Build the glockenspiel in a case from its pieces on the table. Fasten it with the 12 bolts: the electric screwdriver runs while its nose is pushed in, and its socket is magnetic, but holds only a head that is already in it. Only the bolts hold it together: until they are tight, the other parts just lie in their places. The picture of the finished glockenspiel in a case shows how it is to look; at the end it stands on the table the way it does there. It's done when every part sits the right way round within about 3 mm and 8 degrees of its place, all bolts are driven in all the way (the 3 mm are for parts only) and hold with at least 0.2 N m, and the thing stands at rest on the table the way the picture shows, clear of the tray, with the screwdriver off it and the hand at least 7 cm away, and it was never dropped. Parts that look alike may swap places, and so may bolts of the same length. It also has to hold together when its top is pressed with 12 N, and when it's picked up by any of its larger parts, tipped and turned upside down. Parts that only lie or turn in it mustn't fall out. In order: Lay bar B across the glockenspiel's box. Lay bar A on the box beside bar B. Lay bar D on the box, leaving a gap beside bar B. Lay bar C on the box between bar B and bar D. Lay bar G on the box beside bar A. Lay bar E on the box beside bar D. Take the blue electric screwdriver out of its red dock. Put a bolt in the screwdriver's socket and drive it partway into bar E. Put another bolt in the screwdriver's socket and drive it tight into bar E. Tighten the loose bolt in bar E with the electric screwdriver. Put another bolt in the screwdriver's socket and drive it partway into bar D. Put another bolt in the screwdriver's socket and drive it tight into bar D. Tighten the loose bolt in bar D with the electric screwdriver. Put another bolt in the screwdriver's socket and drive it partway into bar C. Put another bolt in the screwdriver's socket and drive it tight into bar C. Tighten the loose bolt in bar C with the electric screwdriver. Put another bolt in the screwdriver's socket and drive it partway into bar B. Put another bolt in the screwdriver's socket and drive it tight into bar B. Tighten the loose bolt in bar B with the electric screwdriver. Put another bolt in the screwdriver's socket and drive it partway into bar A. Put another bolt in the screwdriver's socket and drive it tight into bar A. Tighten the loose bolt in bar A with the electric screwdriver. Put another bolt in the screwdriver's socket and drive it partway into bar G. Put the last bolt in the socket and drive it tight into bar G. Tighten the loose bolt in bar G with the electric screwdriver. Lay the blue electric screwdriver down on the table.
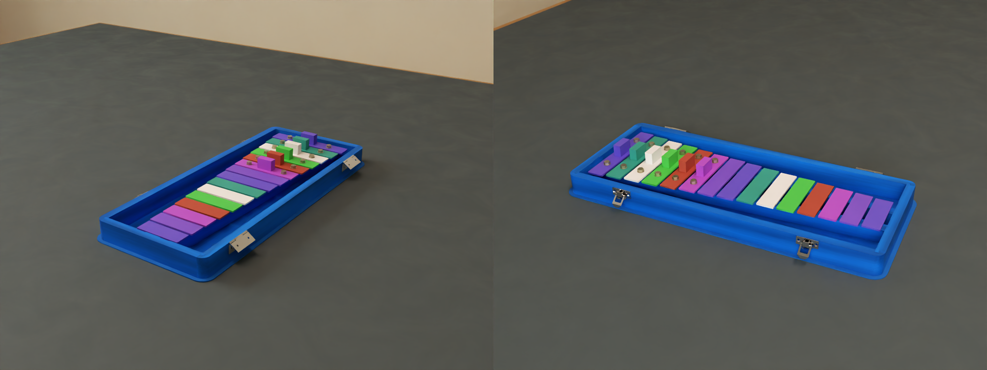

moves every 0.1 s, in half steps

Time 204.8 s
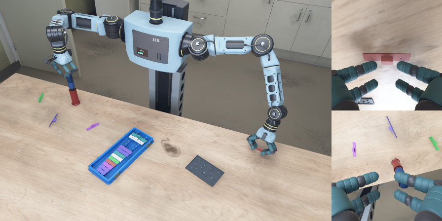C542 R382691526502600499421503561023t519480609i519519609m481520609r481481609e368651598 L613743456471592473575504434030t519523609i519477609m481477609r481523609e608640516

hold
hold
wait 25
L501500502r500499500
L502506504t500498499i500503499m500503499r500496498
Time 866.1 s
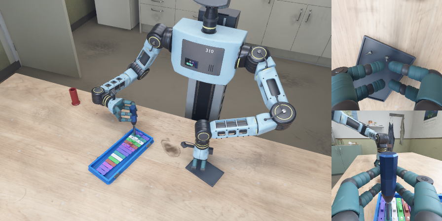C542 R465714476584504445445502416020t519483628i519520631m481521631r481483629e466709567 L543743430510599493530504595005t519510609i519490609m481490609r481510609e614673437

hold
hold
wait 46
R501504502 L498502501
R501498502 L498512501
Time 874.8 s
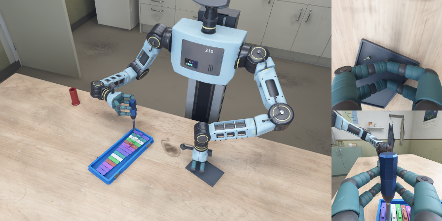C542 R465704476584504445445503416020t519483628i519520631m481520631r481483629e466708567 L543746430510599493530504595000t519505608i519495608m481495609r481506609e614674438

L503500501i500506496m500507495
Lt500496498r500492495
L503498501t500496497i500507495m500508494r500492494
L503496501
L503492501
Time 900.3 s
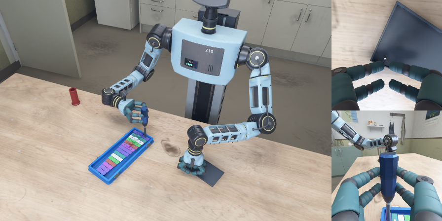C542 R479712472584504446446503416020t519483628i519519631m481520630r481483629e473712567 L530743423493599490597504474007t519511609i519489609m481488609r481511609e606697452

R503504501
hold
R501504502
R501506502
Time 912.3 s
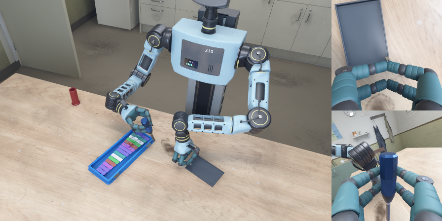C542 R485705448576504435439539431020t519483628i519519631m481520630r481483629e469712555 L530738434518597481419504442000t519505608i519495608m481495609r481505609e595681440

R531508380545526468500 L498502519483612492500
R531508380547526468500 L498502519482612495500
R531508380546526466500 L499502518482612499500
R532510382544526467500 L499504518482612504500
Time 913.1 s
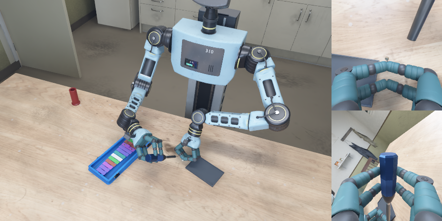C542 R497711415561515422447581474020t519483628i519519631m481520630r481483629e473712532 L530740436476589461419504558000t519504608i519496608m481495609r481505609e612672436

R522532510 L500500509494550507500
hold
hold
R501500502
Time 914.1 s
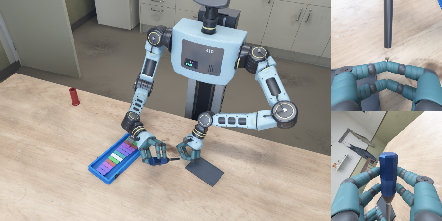C542 R499716416560515421448582476020t519483628i519519631m481520630r481484629e476713533 L529740436465587466434503575000t519504608i519496608m481495609r481505609e617670437

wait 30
L496498502500498500500
L493496499501494502500
L490496498499492503500
L489494496499492503500
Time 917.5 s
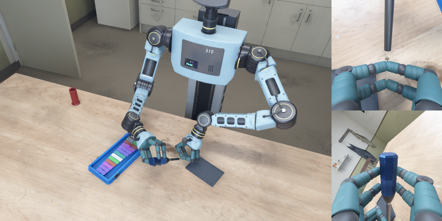C542 R499716416560515421448582476020t519483628i519519631m481520630r481484629e476713533 L528739435466587465432503573000t519504608i519496608m481495609r481505609e616670437

L489494496499494503500
L491492495
L494492496
L497494499500498500500
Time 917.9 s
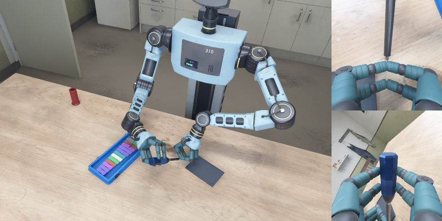C542 R499716416560515421448582476020t519483628i519519631m481520630r481484629e476713533 L527738434466587464430502572000t519504608i519496608m481495609r481505609e615670436

hold
hold
hold
hold
Le509522511
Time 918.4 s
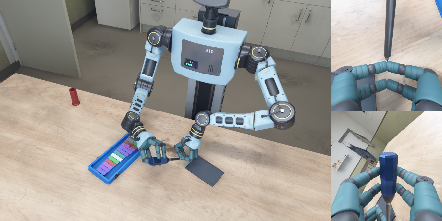C542 R499716416560515421448582476020t519483628i519519631m481520630r481484629e476713533 L527738434466587464430502571000t519504608i519496608m481495609r481505609e614670436

hold
hold
hold
hold
hold
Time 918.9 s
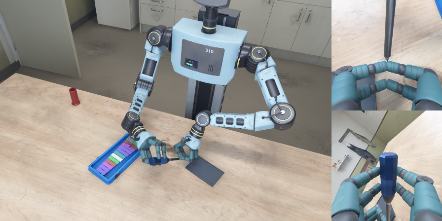C542 R499716416560515421448582476020t519483628i519519631m481520630r481484629e476712533 L527738434466587464430502571000t519504608i519496608m481495609r481505609e616673438

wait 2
L500498500
L498498501
hold
L498498501
hold
L498496501
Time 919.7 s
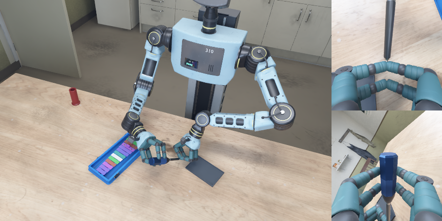C542 R499716416560515421448582476020t519483628i519519631m481520630r481484629e476712533 L526738434466587464430502571000t519504608i519496608m481495609r481505609e615673438

L498496501
hold
L500498500
hold
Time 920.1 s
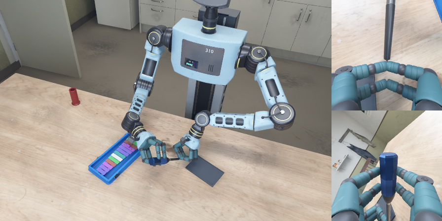C542 R499716416560515421448582476020t519483628i519519631m481520630r481484629e476712533 L526738434466587464430502571000t519504608i519496608m481495609r481505609e615673438

hold
hold
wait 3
Le511532515
hold
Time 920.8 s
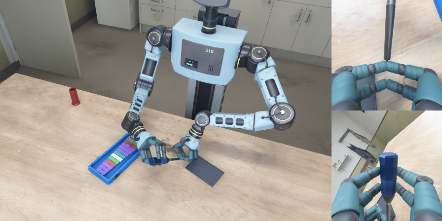C542 R499716416560515421448582476020t519483628i519519631m481520630r481484629e476713533 L526738434466587464430502571000t519504608i519496608m481495609r481505609e616674438

hold
L501498502
R501498502
hold
hold
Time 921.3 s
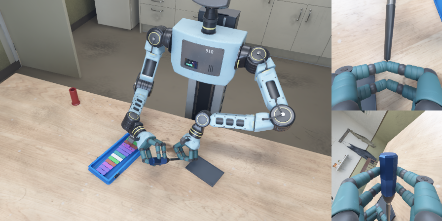C542 R499716416560515421448582476020t519483628i519519631m481520630r481484629e476713533 L526738434466587464430502571000t519504608i519496608m481495609r481505609e617677439

hold
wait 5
L500498500
hold
Lt500496497m500508494
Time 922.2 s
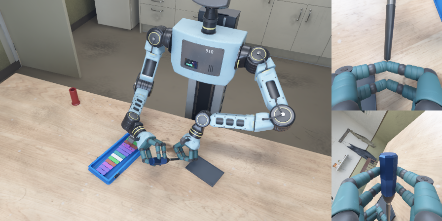C542 R499716416560515421448582476020t519483628i519519631m481520630r481484629e476713533 L526738433466587464430502571000t519504608i519496608m481495609r481505609e617677439

L498498501t500498498i500503497m500504497r500496497
Lt500501500i500499500m500499500r500501500
Lt500503500i500497500m500498500r500502500
Lt500505500i500495500m500496500r500504500
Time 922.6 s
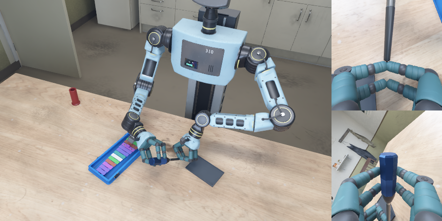C542 R499716416560515421448582476020t519483628i519519631m481520630r481484629e476713533 L526738433466587464430502571000t519506608i519494608m481493609r481507609e616677439

Lt500506500i500493500m500494499r500505499
Lt500505501i500495501m500495500r500505500
Lm500497500r500503500
hold
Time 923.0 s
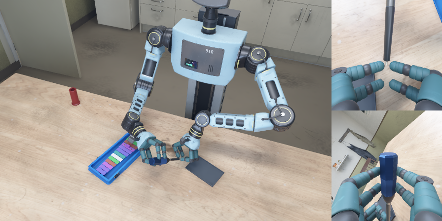C542 R499716416560515421448582476020t519483628i519519631m481520630r481484629e476713533 L526738433466587464430502571007t519512609i519489609m481488609r481512609e616677439

Li500499500
Li500499500
hold
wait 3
Le510528517
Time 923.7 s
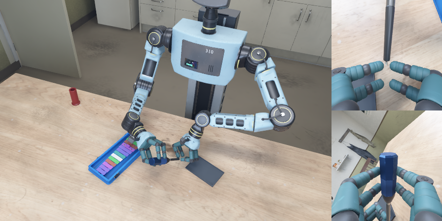C542 R499716416560515421448582476020t519483628i519519631m481520630r481484629e476713533 L526738433466587464430502571009t519512609i519488609m481488609r481512609e616677439

hold
hold
hold
hold
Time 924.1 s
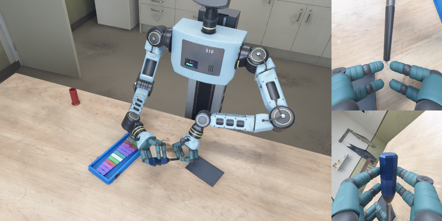C542 R499716416560515421448582476020t519483628i519519631m481520630r481484629e476713533 L526738433466587464430502571009t519512609i519488609m481488609r481512609e618680442

hold
hold
hold
R497492499 L504500505
R488478492 L516504510502500499500
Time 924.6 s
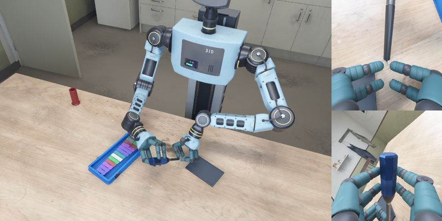C542 R499715416560515421448582476020t519483628i519519631m481520630r481484629e476713533 L526738434466587464430502571009t519512609i519488609m481488609r481512609e618680442

R478466499496498502500 L531500510508502490500
R466462527487492510500 L549486502522504472500
R460464562477486517500 L563470489535506457500
R457472593469482523500 L572456480546506446500
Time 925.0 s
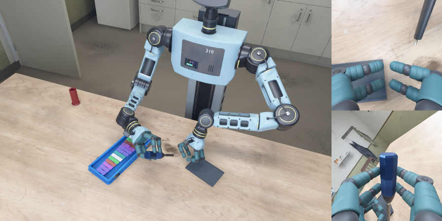C542 R493710421562513423444576467020t519483628i519519631m481520630r481484629e472712535 L534736433480595476432504573009t519512609i519488609m481488609r481512609e620676440

R453476609463480526500 L570452479547506445500
R456480619461478529500 L558456482543506454500
R455482622459478530500 L541466488532506465500
R457482621459478530500 L523480494
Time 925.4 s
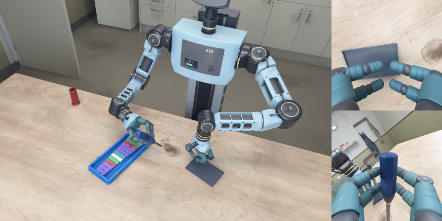C542 R485707440569508428438557446020t519483628i519519631m481520630r481484629e469712549 L543729429503600498435504576009t519512609i519488609m481488609r481512609e618670437

R457482621458478528500
R458480623460476527500
R456480624461476529500 L501498502501500497500
R456480624459476530500 L501498502
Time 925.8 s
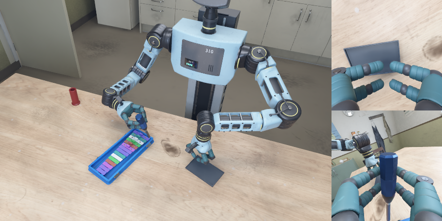C542 R477705459576505435438532429020t519483628i519519631m481520630r481484629e467711562 L543728429506600500436504577009t519512609i519488609m481488609r481512609e617669436

R457482621461476529500
R459488616462478526500
R465500600467480524500
R476520568476486515500
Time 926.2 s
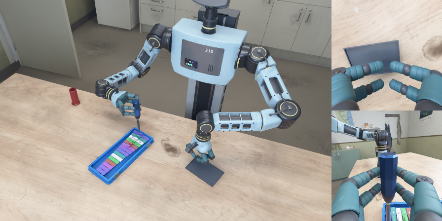C542 R469704477582504443443507418020t519483628i519519631m481520630r481483629e467708571 L543728429507600500436504577009t519512609i519488609m481488609r481512609e617669436

R488532536
R498526514
L503500501
hold
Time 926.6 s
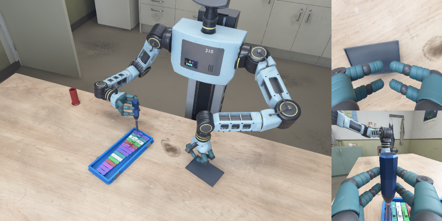C542 R468708479583504445445503417020t519483628i519519631m481520630r481483629e468708572 L543728429507600500436504577009t519512609i519488609m481488609r481512609e617669436

hold
hold
hold
hold
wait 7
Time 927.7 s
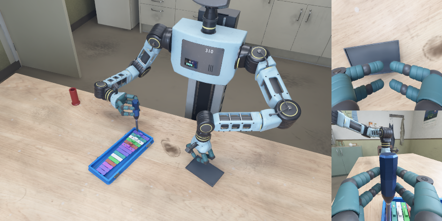C542 R468708480583504445445503417020t519483628i519519631m481520630r481483629e468708572 L543728429507600500436504577009t519512609i519488609m481488609r481512609e617669436

hold
hold
hold
hold
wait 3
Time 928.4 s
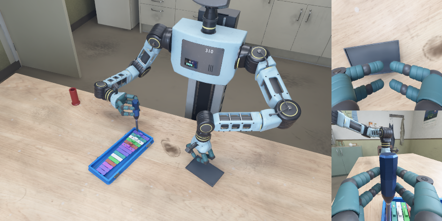C542 R468708480583504445445503417020t519483628i519519631m481520630r481483629e468708572 L543728429507600500436504577009t519512609i519488609m481488609r481512609e617669436

hold
hold
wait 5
R501504502
R499512503
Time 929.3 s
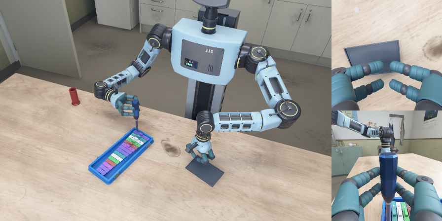C542 R468708480583504445445503417020t519483628i519519631m481520630r481483629e468708572 L543728429507600500436504577009t519512609i519488609m481488609r481512609e617669436

R499512503
R499508503
R501502502
hold
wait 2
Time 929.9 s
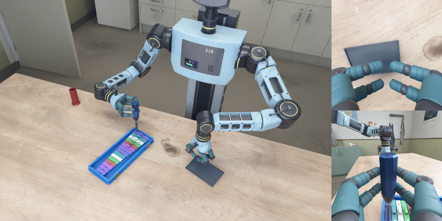C542 R468710480583504445445503417020t519483628i519519631m481520630r481483629e468708572 L543728429507600500436504577009t519512609i519488609m481488609r481512609e617669436

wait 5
R503500501
hold
R503502501
R501502502
R501502502
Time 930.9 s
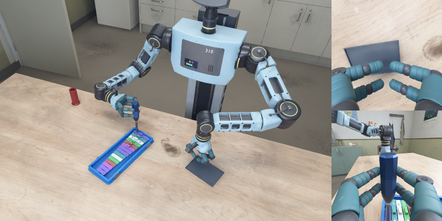C542 R468711480583504445445503417020t519483628i519519631m481520630r481483629e468708572 L543728429507600500436504577009t519512609i519488609m481488609r481512609e617669436

hold
hold
R503500501
hold
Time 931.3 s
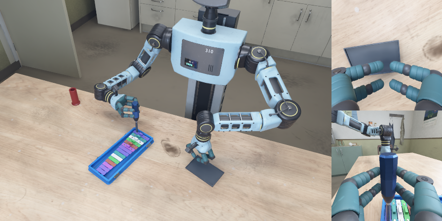C542 R468711480583504445445503417020t519483628i519519631m481520630r481483629e468708572 L543728429507600500436504577009t519512609i519488609m481488609r481512609e617669436

hold
R501498502
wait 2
Re504504494
hold
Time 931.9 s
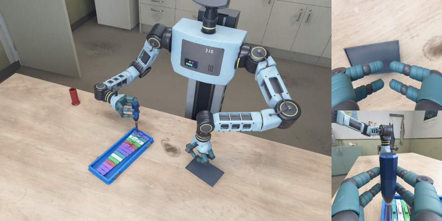C542 R468711480583504445445503417020t519483628i519519631m481520630r481483629e469708572 L543728429507600500436504577009t519512609i519488609m481488609r481512609e617669436

hold
hold
hold
R503500501
hold
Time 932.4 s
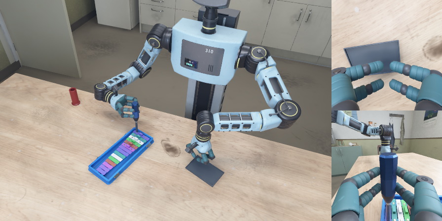C542 R468711480583504445445503417020t519483628i519519631m481520630r481483629e469709572 L543728429507600500436504577009t519512609i519488609m481488609r481512609e617669436

R503502501
R503504501
R501504502
R501504502
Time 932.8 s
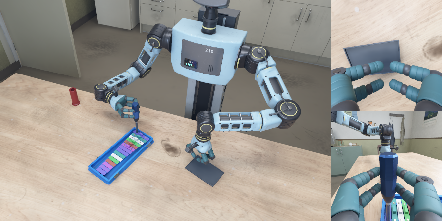C542 R468712480583504445445503417020t519483628i519519631m481520630r481483629e469709571 L543728429507600500436504577009t519512609i519488609m481488609r481512609e617669436

R501504502
R503506501
R503506501
R501506502
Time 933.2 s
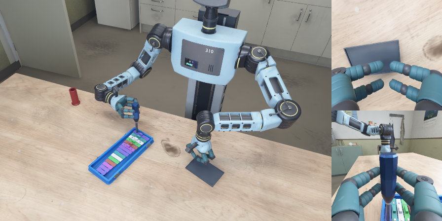C542 R468712480583503445445503417020t519483628i519519631m481520630r481483629e469709571 L543728429507600500436504577009t519512609i519488609m481488609r481512609e617669436

R501506502
R501506502
hold
R501506502
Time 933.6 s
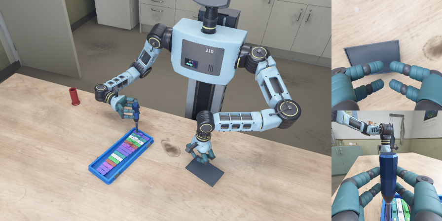C542 R468713480583503445445503417020t519483628i519519631m481520630r481483629e469709571 L543728429507600500436504577009t519512609i519488609m481488609r481512609e617669436

hold
hold
hold
R501506502
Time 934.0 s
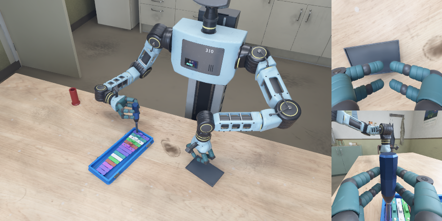C542 R468713480584503445445503417020t519483628i519519631m481520630r481483629e469709571 L543728429507600500436504577009t519512609i519488609m481488609r481512609e617669436

hold
hold
hold
R500506500
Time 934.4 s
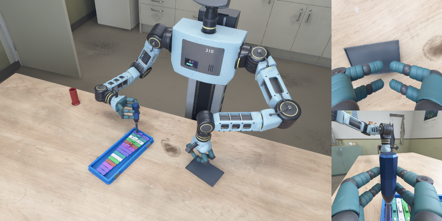C542 R468713480584503445445503417020t519483628i519519631m481520630r481483629e469709571 L543728429507600500436504577009t519512609i519488609m481488609r481512609e617669436

hold
hold
R501506502
hold
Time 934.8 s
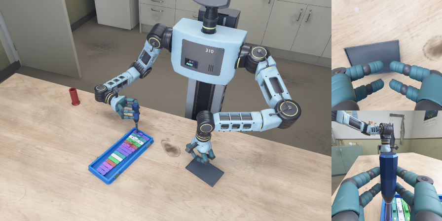C542 R468713480584503445445503416020t519483628i519519631m481520630r481483629e469709571 L543728429507600500436504577009t519512609i519488609m481488609r481512609e617669436

hold
R501506502
hold
hold
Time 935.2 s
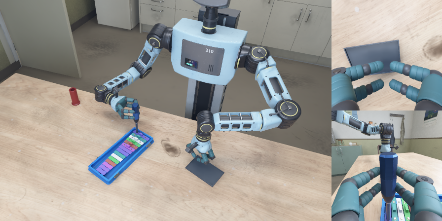C542 R468714480584503445445503417020t519483628i519519631m481520630r481483629e469709571 L543728429507600500436504577009t519512609i519488609m481488609r481512609e617669436

R501506502
hold
R500508500
hold
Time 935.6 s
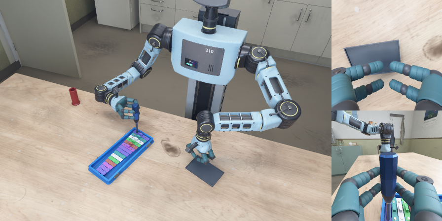C542 R468714480584503445445503417020t519483628i519519631m481520630r481483629e469709571 L543728429507600500436504577009t519512609i519488609m481488609r481512609e617669436

hold
hold
hold
hold
